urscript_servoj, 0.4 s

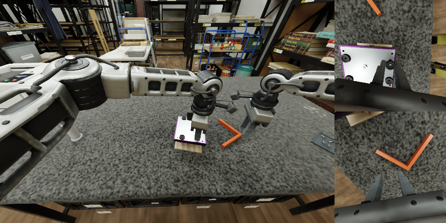R joints 116 63 -125 103 -81 76 -36, 429 -331 111, 0 1 -100, 95 -32 0, 37. L joints 96 -8 -99 74 -80 79 -31, 403 -130 116, -1 -6 -100, -93 38 -1, 22. Torso joints 340. Base. Camera 125 -3 463, 77 -2 -64, -3 -100 0
servoj([2.0185, 1.0953, -2.1840, 1.8030, -1.4171, 1.3207, -0.6212]) # right
rq_move(170) # right
servoj([1.6810, -0.1402, -1.7352, 1.2933, -1.3979, 1.3723, -0.5491]) # left
rq_move(203) # left
set_torso([0.340])
set_base([0.000, 0.000, 0.0000])

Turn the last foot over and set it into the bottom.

servoj([2.0171, 1.0949, -2.1827, 1.8046, -1.4161, 1.3198, -0.6230]) # right
servoj([1.6647, -0.2017, -1.7632, 1.2265, -1.4106, 1.3984, -0.6148]) # left
rq_move(254) # left
set_base([0.000, 0.000, -0.0002])
